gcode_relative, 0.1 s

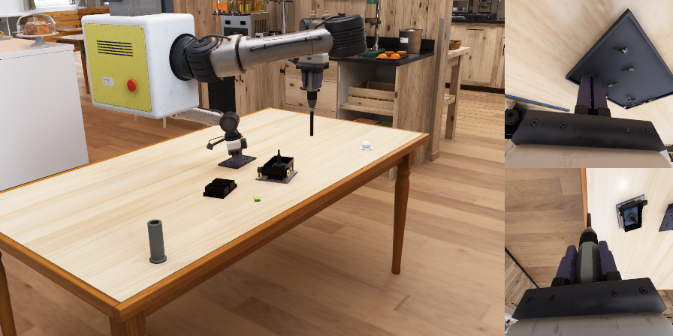R 429 -329 394, 0 0 -100, -10 99 0, 31. L 518 69 18, 9 -14 -99, 82 57 0, 2. Base. Camera -1042 -1236 733, 74 58 -34, 61 -79 -3

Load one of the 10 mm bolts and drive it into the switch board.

T1 G91 G1 X0.0 Y0.0 Z0.0 A0.0 B0.0 C0.0 S0.0
T2 G91 G1 X0.4 Y-0.1 Z0.5 A0.0 B0.0 C0.0 S0.0
